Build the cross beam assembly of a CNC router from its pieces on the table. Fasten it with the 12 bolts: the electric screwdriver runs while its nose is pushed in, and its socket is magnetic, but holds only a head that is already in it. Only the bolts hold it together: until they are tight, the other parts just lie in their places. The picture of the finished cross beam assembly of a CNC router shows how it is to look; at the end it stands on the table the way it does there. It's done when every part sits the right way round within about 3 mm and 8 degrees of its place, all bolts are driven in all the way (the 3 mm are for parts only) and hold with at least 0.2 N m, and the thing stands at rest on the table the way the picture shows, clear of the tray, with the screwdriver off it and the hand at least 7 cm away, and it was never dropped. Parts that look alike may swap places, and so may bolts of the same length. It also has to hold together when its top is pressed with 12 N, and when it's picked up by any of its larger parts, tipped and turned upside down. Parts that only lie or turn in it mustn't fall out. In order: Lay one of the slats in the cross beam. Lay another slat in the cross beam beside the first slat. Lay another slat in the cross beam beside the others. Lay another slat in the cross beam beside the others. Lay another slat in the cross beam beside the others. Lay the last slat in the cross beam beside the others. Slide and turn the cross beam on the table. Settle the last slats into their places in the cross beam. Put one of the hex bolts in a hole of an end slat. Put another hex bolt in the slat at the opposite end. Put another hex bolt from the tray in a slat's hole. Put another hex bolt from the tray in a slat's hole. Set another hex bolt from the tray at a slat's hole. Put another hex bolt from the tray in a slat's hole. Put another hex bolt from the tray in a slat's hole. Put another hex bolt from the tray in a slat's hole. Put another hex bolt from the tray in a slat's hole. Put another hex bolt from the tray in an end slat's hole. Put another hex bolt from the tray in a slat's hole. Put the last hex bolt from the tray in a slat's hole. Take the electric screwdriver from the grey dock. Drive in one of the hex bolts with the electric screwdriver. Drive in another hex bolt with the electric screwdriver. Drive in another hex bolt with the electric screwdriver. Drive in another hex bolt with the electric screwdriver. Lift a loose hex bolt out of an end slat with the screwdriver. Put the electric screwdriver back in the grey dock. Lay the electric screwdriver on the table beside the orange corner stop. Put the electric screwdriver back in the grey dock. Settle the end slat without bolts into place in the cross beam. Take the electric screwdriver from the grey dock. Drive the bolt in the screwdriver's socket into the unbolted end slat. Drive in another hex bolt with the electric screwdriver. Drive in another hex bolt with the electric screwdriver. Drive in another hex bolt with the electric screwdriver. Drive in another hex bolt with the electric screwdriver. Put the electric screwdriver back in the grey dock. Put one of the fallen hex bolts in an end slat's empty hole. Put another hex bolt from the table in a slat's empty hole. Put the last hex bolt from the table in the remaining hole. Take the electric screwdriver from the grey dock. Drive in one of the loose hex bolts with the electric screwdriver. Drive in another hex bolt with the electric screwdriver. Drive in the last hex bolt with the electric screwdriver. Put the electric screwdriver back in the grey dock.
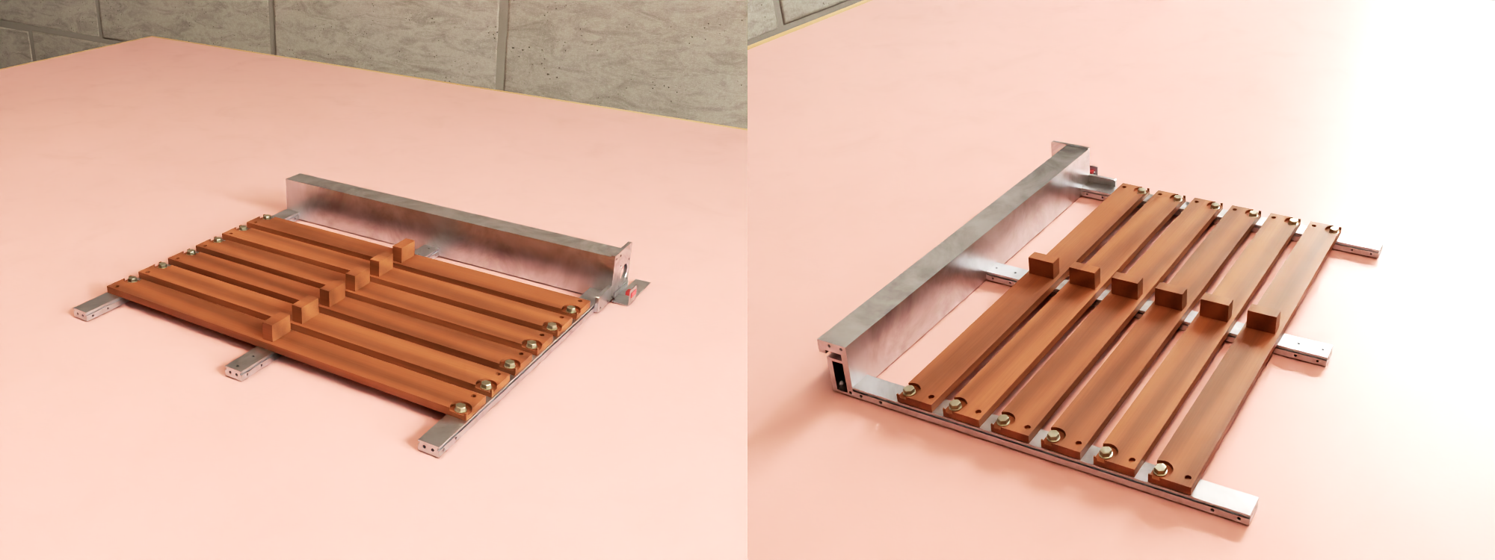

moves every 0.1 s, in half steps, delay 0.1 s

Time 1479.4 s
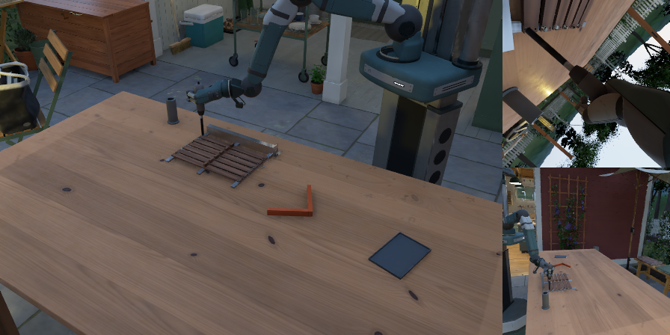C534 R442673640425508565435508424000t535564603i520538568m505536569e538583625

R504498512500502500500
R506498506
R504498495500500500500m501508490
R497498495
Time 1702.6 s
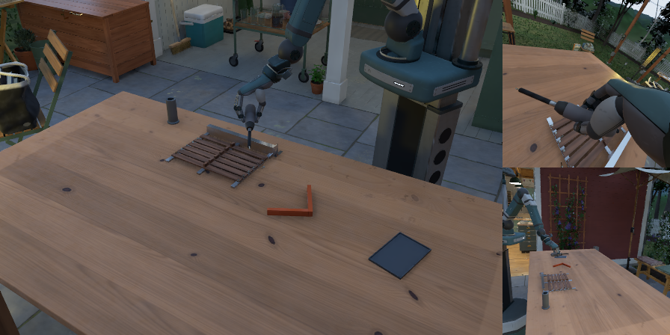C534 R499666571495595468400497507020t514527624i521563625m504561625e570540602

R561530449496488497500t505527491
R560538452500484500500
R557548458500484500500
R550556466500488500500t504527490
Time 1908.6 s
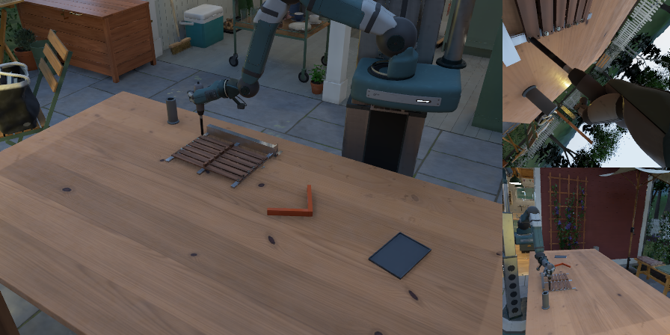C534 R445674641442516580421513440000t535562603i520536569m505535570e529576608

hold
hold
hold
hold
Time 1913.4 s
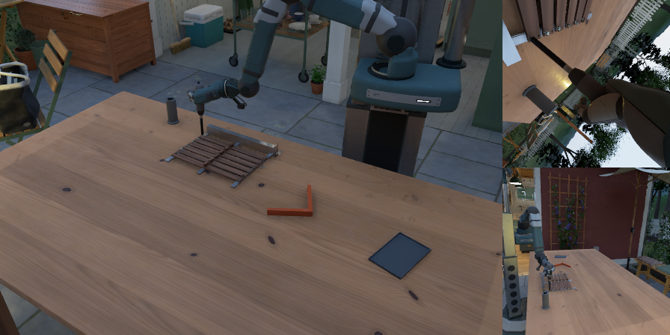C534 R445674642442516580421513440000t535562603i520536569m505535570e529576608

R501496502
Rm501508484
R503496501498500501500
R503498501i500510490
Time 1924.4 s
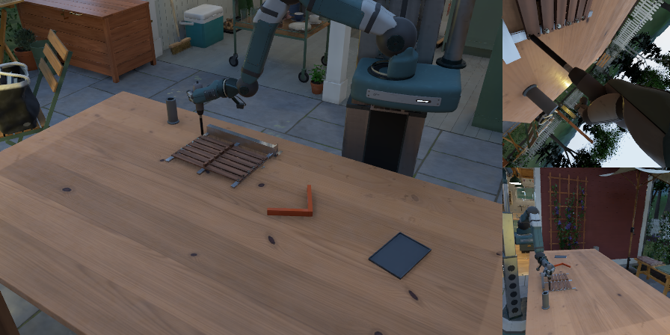C534 R445674643442516580421513440000t535563603i520537569m506535570e529577608

hold
Rm500508485
hold
hold
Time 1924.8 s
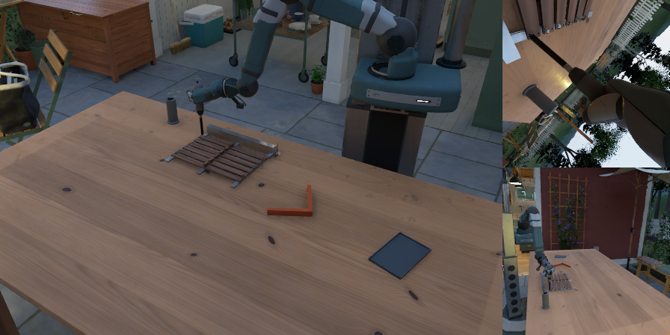C534 R445674643442516580421513440000t535563603i520537569m506535570e529577608

hold
Ri500510490
hold
hold
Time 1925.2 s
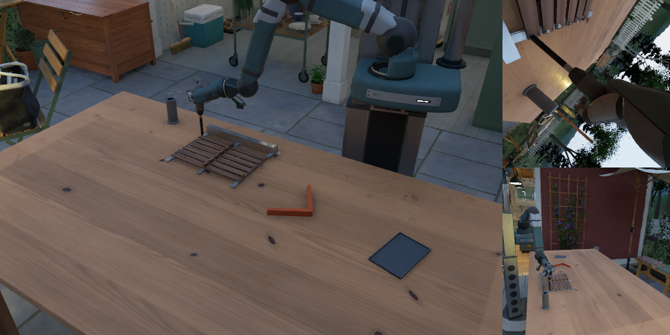C534 R445674643442516580421512440000t535563603i520537569m505535570e529577608

hold
R505500502
R508500502
R505500502500500500500
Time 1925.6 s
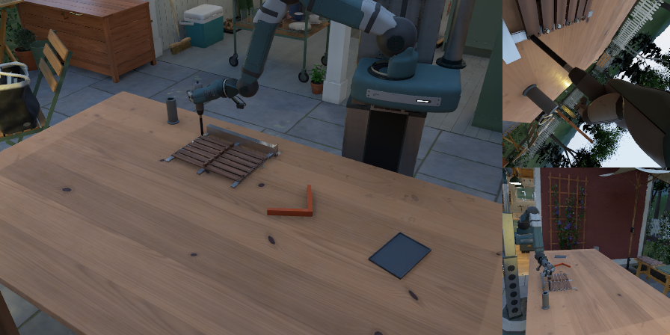C534 R445674643443516580421512441000t535563603i520537569m505535570e529576608

Rm500508484
hold
hold
hold
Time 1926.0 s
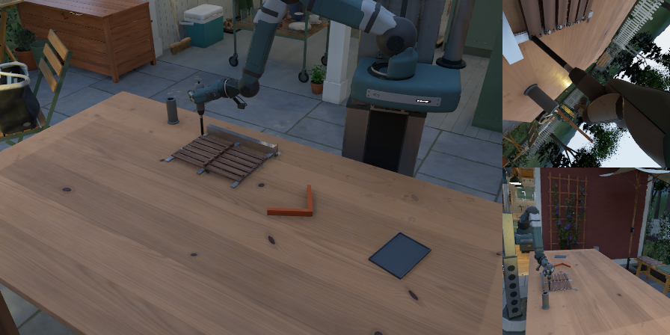C534 R446675643443516580420512441000t535563603i520537569m505535570e529576608

hold
hold
hold
Rm501508484
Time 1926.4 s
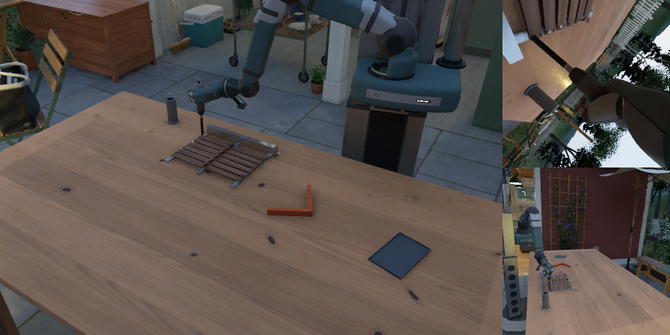C534 R446675643443516580420512441000t535563603i520537569m505535570e529576609

hold
hold
hold
hold
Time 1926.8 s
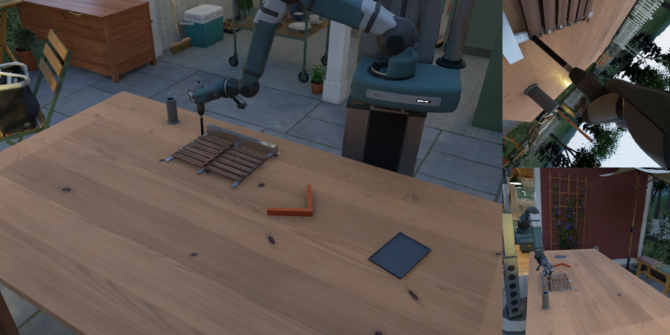C534 R446675643443516580420512441000t535563603i520537569m506535570e529576609

R502500499
R504500500
R504500500
hold
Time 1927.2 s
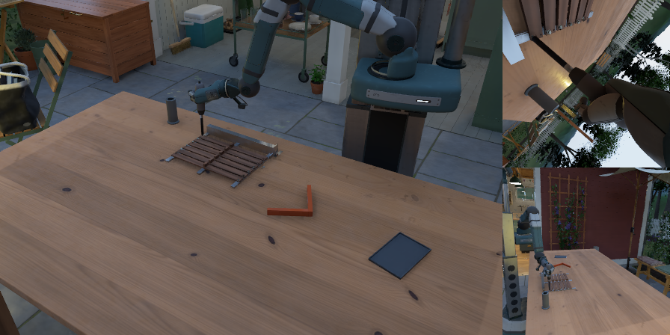C534 R446675643443516580420512441000t535563603i520537569m506535570e530576609

hold
hold
hold
hold
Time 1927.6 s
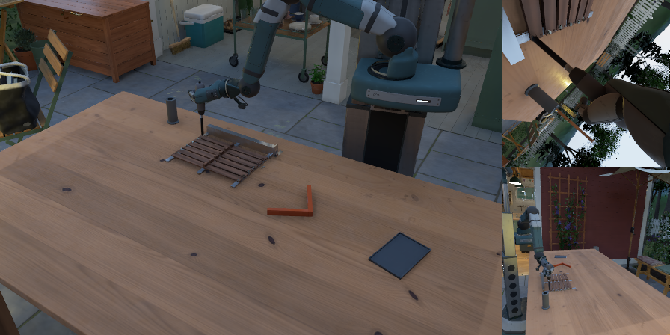C534 R446675643443516580420512441000t535563603i520537569m506535570e530576609

hold
Rm500508484
hold
hold
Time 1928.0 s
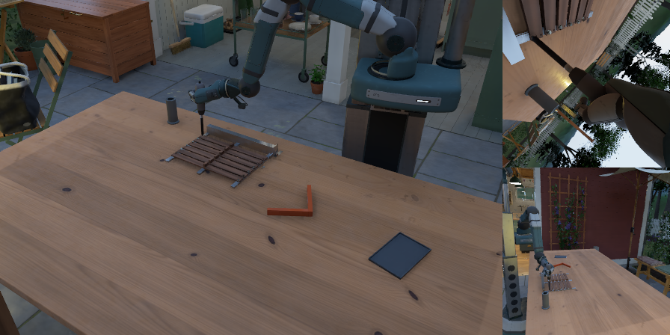C534 R446675643443516580420512441000t535563603i520537569m506535570e530576609

hold
Ri499509489
hold
hold
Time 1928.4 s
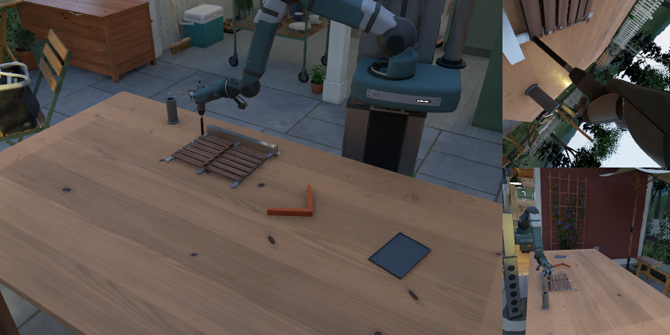C534 R446675643443516580420512441000t535563603i520537569m505535570e530576609

hold
hold
R498500496
R495500491
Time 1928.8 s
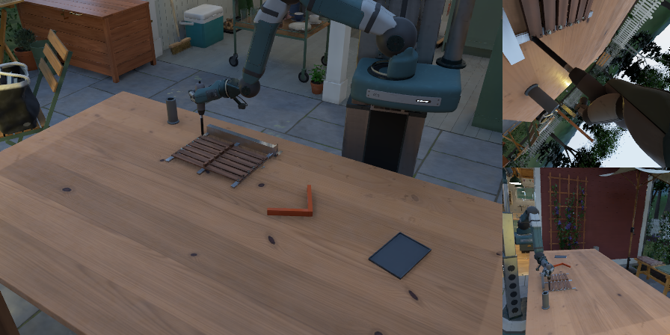C534 R446675643443516580420512441000t535563603i520537569m505535570e530576609

Ri500509490
hold
hold
hold
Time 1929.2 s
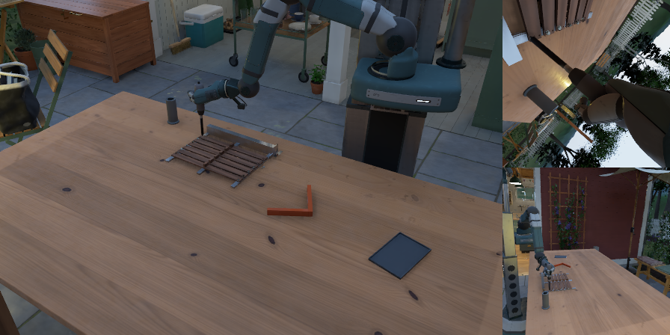C534 R446675642442516580421512440000t535563603i519536569m505535570e529577608

hold
R499500498
hold
Rm501508485
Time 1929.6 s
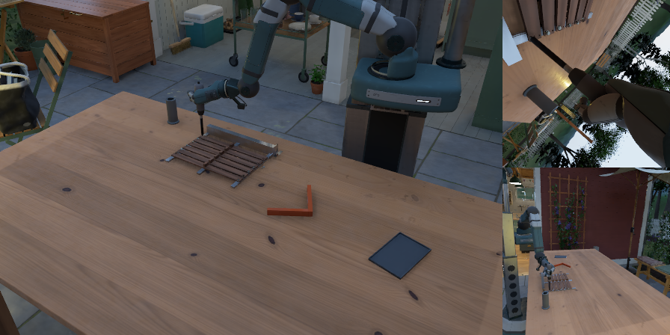C534 R445675642442516580421512440000t535563603i519536569m505535570e529577608

hold
Ri501509490
hold
hold
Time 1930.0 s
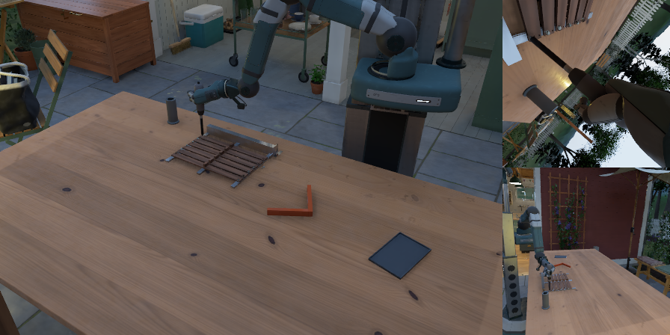C534 R445675642442516580421513440000t535563603i520536569m505535570e529576608

hold
hold
hold
hold
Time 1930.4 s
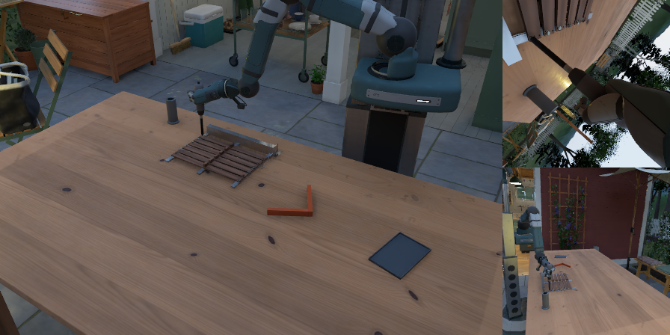C534 R445675642442516580421513440000t535563603i520536569m505535570e529576608

hold
hold
hold
hold
hold
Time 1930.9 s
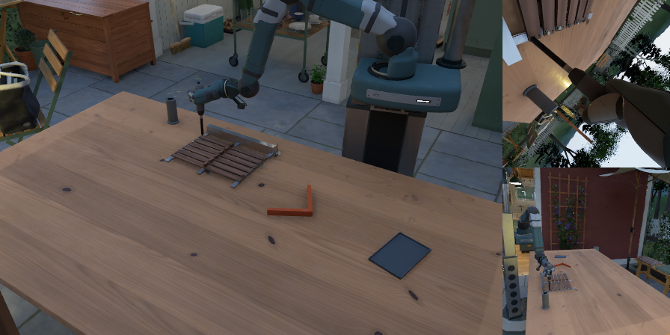C534 R445675642442516580421513440000t535563603i520536569m505535570e529576608

hold
Ri500510490
hold
hold
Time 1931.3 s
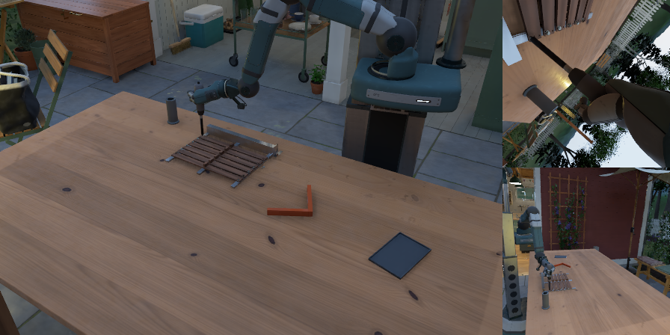C534 R445675642442516580421513440000t535563603i520536569m505535570e529576608

hold
hold
hold
hold
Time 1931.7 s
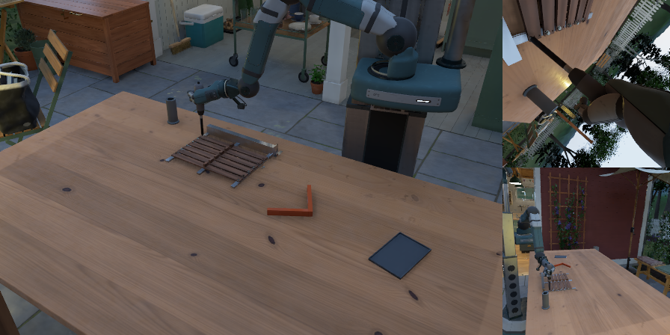C534 R445675642442516580421513440000t535563603i520537569m505535570e529576608

hold
hold
hold
hold
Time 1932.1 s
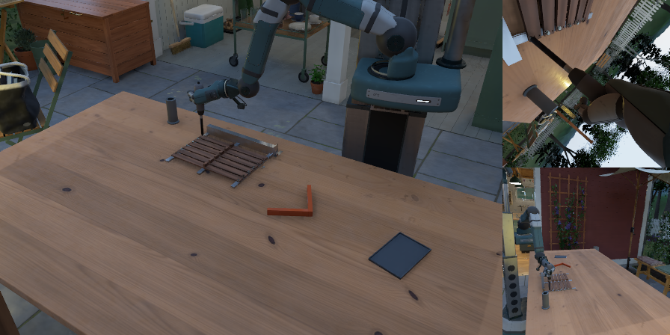C534 R445675642442516580421513440000t535563603i520537569m505535570e529576608

hold
hold
hold
hold
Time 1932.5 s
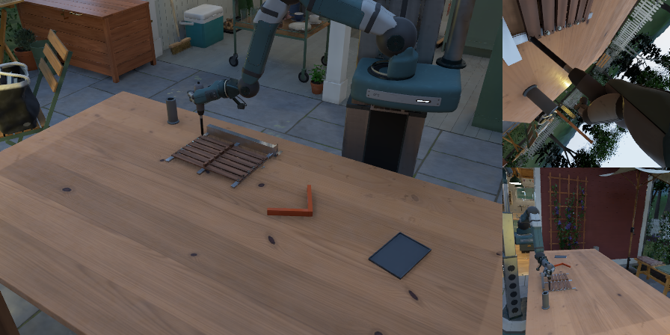C534 R445675642442516580421513440000t535563603i520537569m505535570e529576608

hold
hold
hold
hold
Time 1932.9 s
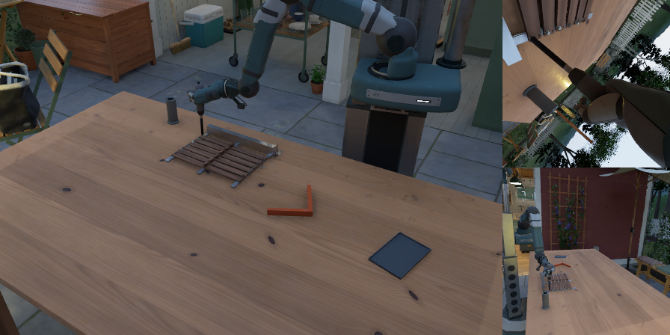C534 R445675642442516580421513440000t535563603i520537569m505535570e529576608

hold
R502504499
R502506499
hold
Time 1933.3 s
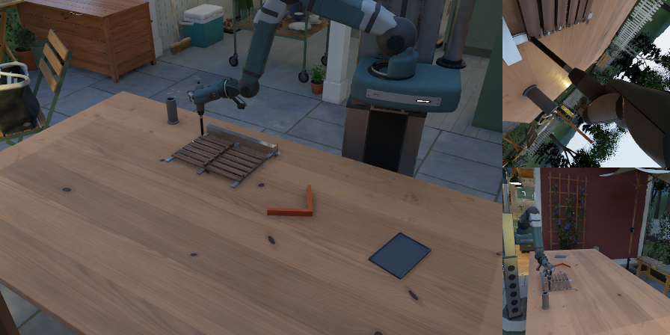C534 R445675642442516580421513440000t535563603i520537569m505535570e529577608

R500506500
R500506500
R502506499
R502506499
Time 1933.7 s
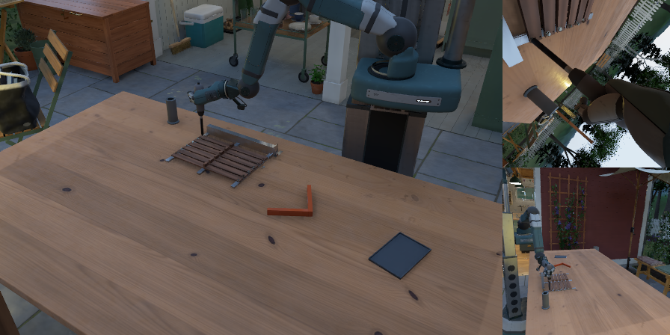C534 R445675642442516580421512440000t535563603i520537569m505535570e529577608

R500508500
hold
hold
R502506499
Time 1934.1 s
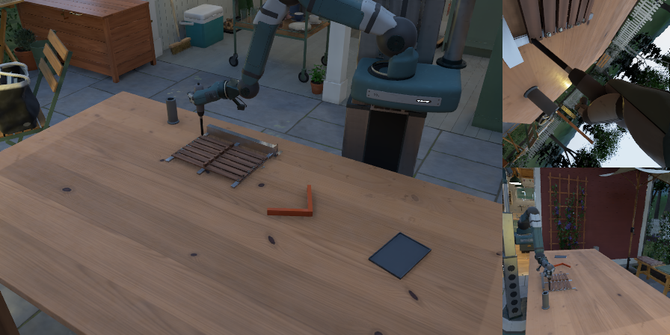C534 R445676642442516580421512440000t535563603i520537569m505535570e529577608

R502508499
hold
hold
hold
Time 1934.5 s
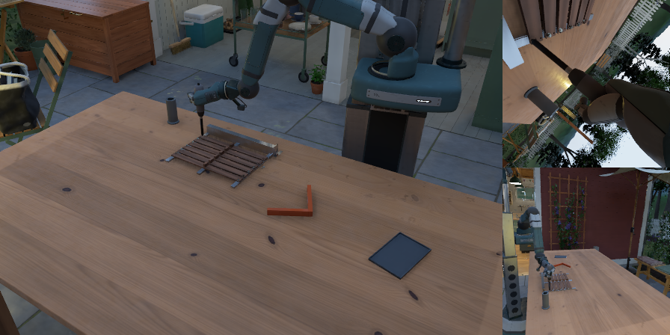C534 R445676642442517580421513440000t535563603i520537569m505535570e529578608

hold
hold
hold
hold
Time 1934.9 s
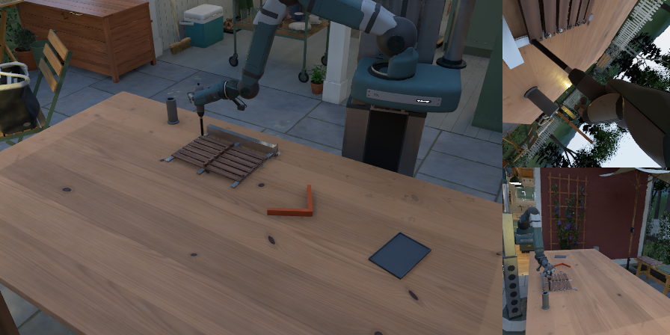C534 R445676642442516580421513440000t535563603i520537569m505535570e529578608

R503508501
hold
R501506502
hold
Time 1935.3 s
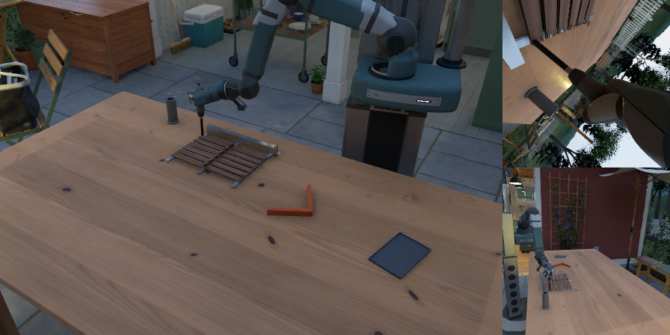C534 R445676642442516580421513440000t535563603i520537569m505535570e529578608

hold
hold
R502506499
hold
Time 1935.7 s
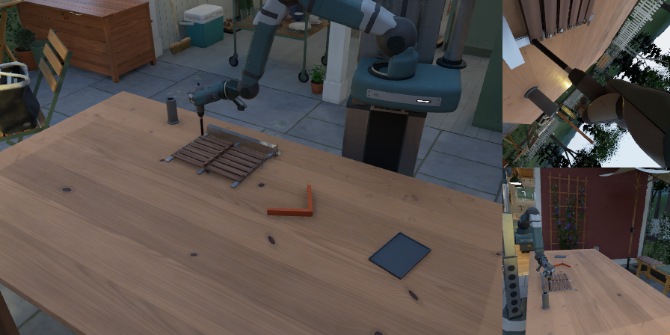C534 R445676642442517580421513440000t535563603i520537569m505535570e529578608

hold
R501508502
Ri501510491
R503506501
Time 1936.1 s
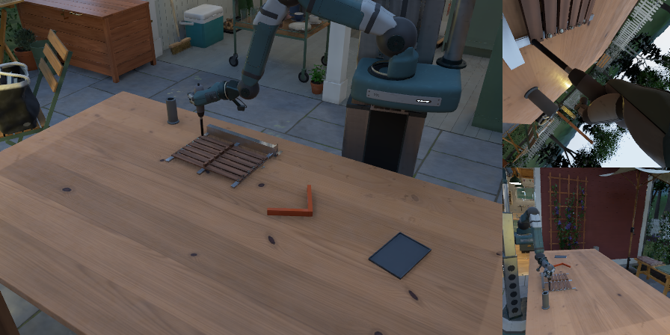C534 R445676642442516580421513440000t535563603i520537569m505535570e529578608

R502504499
hold
R501506502
hold
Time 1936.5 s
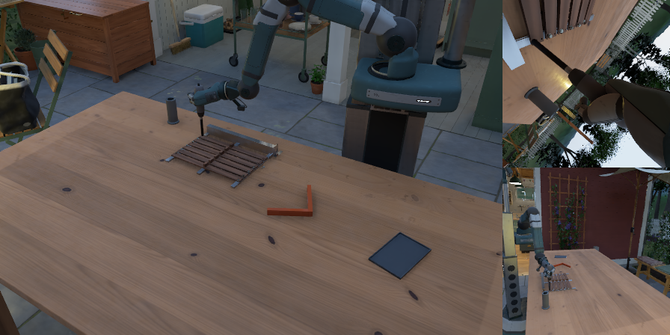C534 R445676642442516580421513440000t535563603i520537569m505535570e529578608

hold
R502506499
hold
hold
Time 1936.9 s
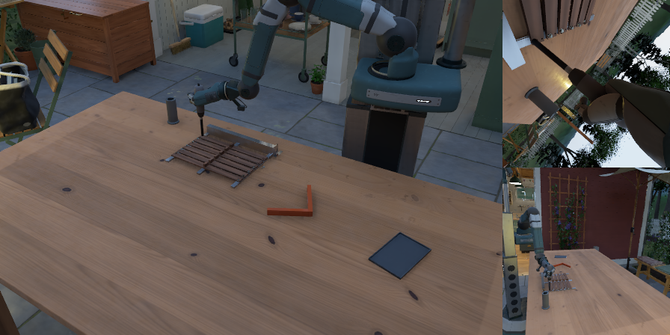C534 R445676642442516580421513440000t535563603i520537569m505535570e529578608

Ri500509490
R502506504
R502506504
Ri501509490
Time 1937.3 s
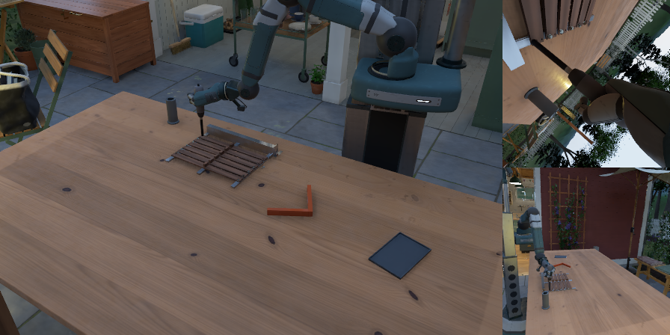C534 R445676642442516580421513440000t535563603i520537569m505535570e529578608

hold
hold
hold
hold
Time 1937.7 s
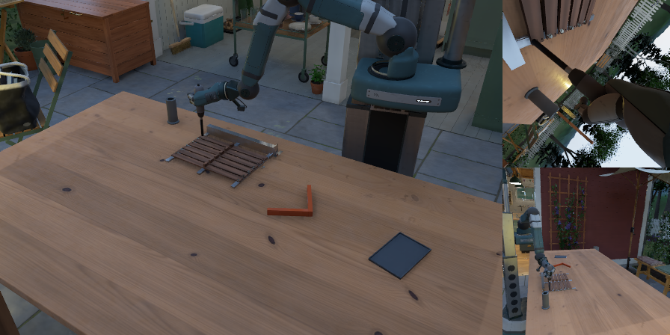C534 R445677642442516580421513440000t535563603i520537569m505535570e529578608

hold
R503504501
R500500496503498501500
R494498480514494497500
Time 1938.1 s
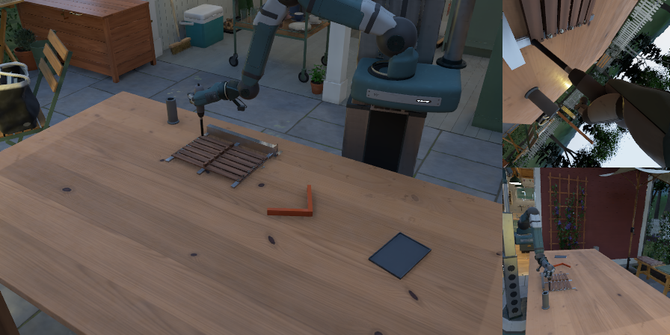C534 R445676642442516580421513440000t535563603i520537569m505535570e529578608

R490496465524488494500
R488498457530486493500i500509490m501508484
R490500456530484493500
R492502452530484493500
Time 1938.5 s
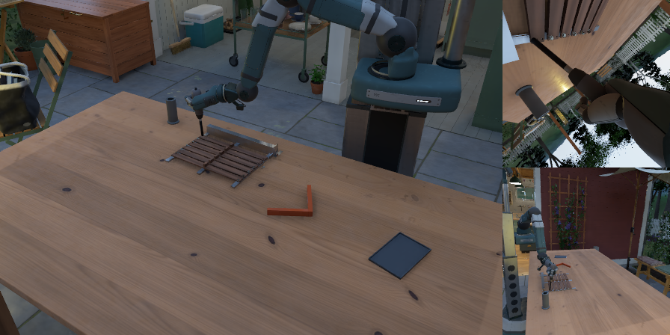C534 R443675634436505576427528437000t535563603i520537568m505535570e528578605

R493504454529486496500
R495506457527486495500m501508485
R497504465522490495500
R500500479511494499500
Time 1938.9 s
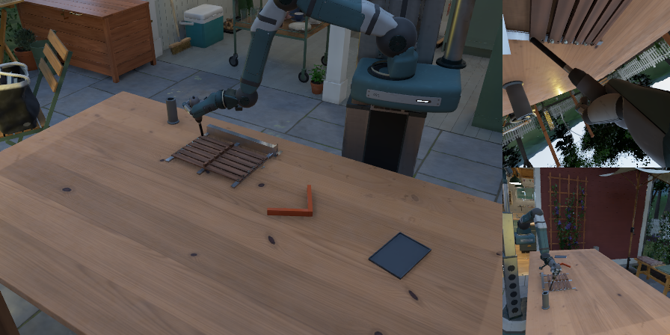C534 R441675625428492569436545438000t535563603i520537568m506535570e526579600

R501492493
R500484509494502501500
R501480515489504501500
R501486511491504500500
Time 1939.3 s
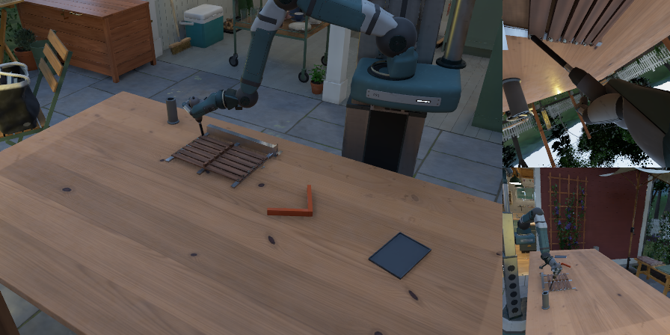C534 R441673624428491569436545438000t535563603i520537568m506535570e527578599

hold
hold
R500498500
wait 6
Rm500508486
hold
hold
hold
